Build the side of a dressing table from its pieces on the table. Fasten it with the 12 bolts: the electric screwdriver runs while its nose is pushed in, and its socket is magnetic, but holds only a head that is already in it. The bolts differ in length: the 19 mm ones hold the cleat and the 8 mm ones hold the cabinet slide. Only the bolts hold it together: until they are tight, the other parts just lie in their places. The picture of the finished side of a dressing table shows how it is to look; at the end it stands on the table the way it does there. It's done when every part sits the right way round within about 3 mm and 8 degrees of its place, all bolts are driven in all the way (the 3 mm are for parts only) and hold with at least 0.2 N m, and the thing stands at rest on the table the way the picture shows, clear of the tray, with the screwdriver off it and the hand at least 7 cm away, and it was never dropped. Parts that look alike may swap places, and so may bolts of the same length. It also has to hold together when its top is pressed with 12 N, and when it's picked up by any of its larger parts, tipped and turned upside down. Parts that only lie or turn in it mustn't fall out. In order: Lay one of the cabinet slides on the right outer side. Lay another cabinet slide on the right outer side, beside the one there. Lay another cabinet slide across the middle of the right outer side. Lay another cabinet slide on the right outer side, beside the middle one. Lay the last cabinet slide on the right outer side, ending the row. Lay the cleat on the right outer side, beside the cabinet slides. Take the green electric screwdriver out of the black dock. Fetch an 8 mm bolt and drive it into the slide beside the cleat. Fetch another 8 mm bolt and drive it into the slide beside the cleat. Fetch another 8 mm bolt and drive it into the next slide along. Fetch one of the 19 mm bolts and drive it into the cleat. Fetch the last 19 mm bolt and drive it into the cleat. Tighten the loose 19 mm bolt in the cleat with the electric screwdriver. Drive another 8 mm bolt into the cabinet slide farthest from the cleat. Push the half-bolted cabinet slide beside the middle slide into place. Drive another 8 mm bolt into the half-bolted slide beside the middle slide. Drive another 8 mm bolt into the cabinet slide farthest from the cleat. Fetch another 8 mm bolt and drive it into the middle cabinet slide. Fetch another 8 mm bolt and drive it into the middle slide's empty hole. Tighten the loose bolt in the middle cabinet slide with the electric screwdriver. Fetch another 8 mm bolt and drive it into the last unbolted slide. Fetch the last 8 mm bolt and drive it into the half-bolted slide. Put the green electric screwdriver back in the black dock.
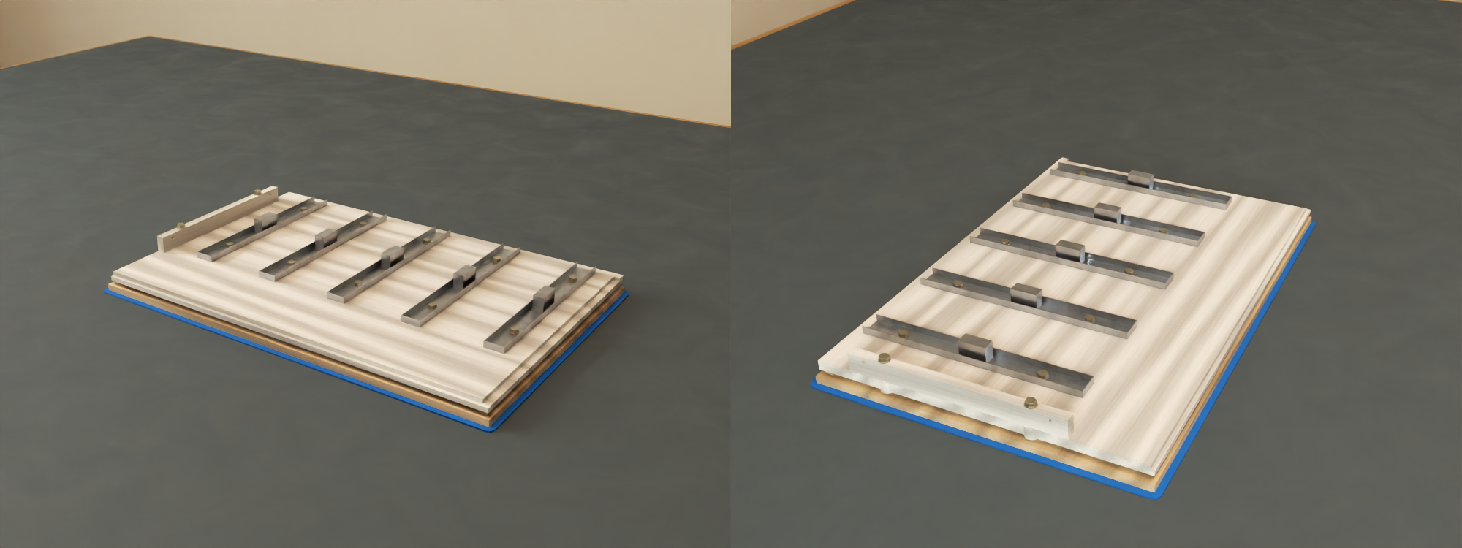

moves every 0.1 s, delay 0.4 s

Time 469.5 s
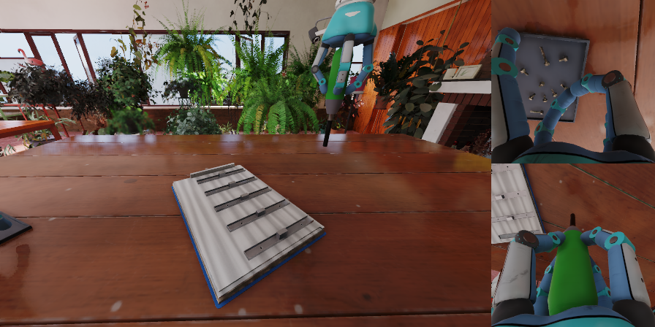C525 R549503337500600500594500465028t500479622i520500622m500520623r479500622e614453304 L382556288500600500552500415000t500506611i575500622m500495611r424500622e371477221 E476525

Ri461505469m501457460r538505471
Ri461505469m501457460r538505471
Ri461505469m501457460r538505471
Ri461505469m501457460r538505471
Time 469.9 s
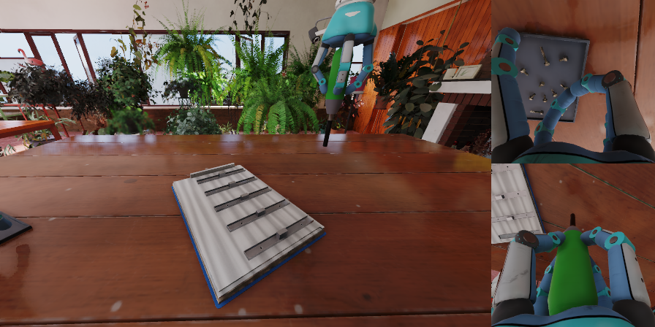C525 R549503337500600500594500465028t500479622i520500622m500520623r479500622e614453304 L382556288500600500552500415000t500506611i575500622m500495611r424500622e371477221 E476525

Ri461505469m501457460r538505471
Ri461505469m501457460r538505471
Ri461505469m501457460r538505471
Ri461505469m501457460r538505471
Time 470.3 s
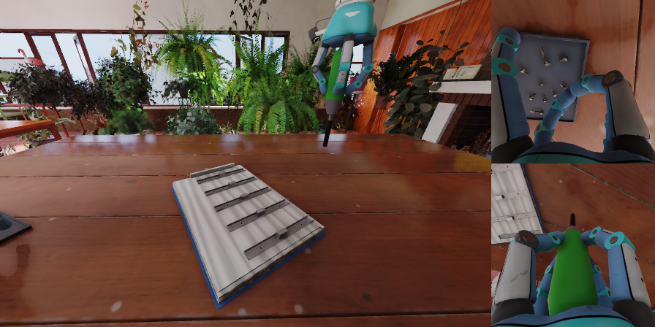C525 R549503337500600500594500465028t500479622i520500622m500520623r479500622e614453304 L382556288500600500552500415000t500506611i575500622m500495611r424500622e371477221 E476525

Ri461505469m501457460r538505471
Ri461505469m501457460r538505471
Ri461505469m501457460r538505471
Ri461505469m501457460r538505471
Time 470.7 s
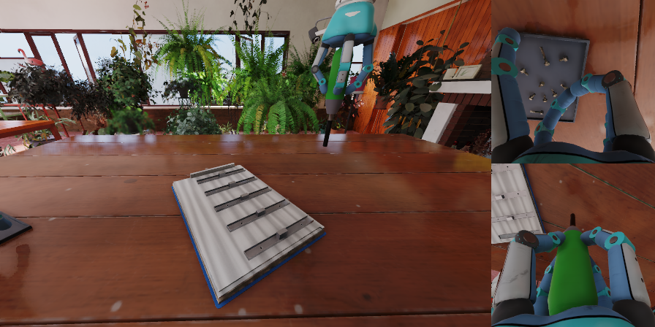C525 R549503337500600500594500465028t500479622i520500622m500520623r479500622e614453304 L382556288500600500552500415000t500506611i575500622m500495611r424500622e371477221 E476525

Ri461505469m501457460r538505471
Ri461505469m501457460r538505471
Ri461505469m501457460r538505472
Ri461505469m501457460r538505472
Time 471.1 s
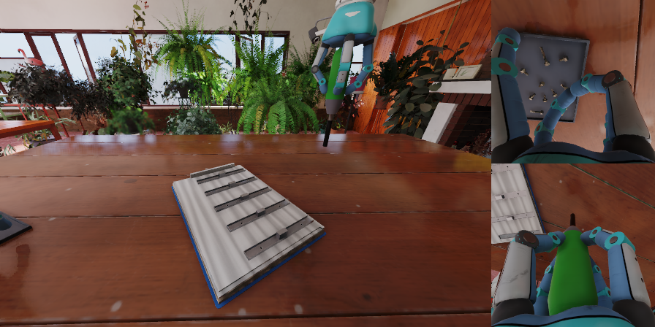C525 R549503337500600500594500465028t500479622i520500622m500520623r479500622e614453304 L382556288500600500552500415000t500506611i575500622m500495611r424500622e371477221 E476525

Ri461505469m501457460r538505471
Ri461505469m501457460r538505471
Ri461505469m501457460r538505472
Ri461505469m501457460r538505472
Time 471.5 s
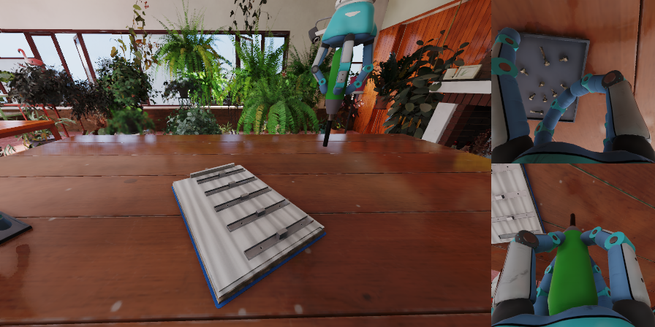C525 R549503337500600500594500465028t500479622i520500622m500520623r479500622e614453304 L382556288500600500552500415000t500506611i575500622m500495611r424500622e371477221 E476525

Ri461505469m501457460r538505472
Ri461505469m501457460r538505471
Ri461505469m501457460r538505471
Ri461505469m501457460r538505472
Ri461505469m501457460r538505472
Ri461505469m501457460r538505472
R496496497i461505469m501457460r538505472 L500494499
R487494493i461505469m501457460r538505472 L500485499
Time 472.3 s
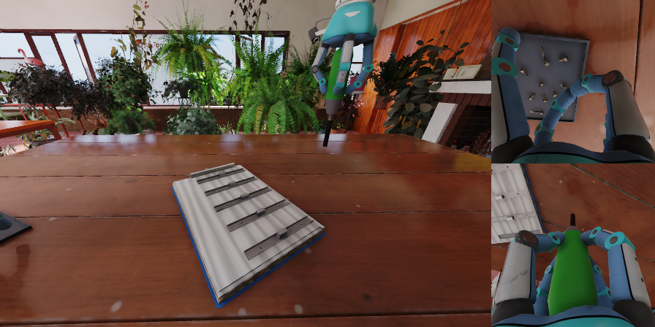C525 R549503337500600500594500465028t500479622i520500622m500520623r479500622e614453304 L382556288500600500552500415000t500506611i575500622m500495611r424500622e371477221 E476525

R476491488i461505469m501457460r538505472 L501476500501499499500
R465488483i461505469m501457460r538505472 L505472500501496498500
R457486479i461505469m501457460r538505472e469491516 L511475500502490494500
R453486478i461505469m501457459r538505471 L517481501503481489500
R452486477i461505469m501457459r538505471 L522488501503474485500
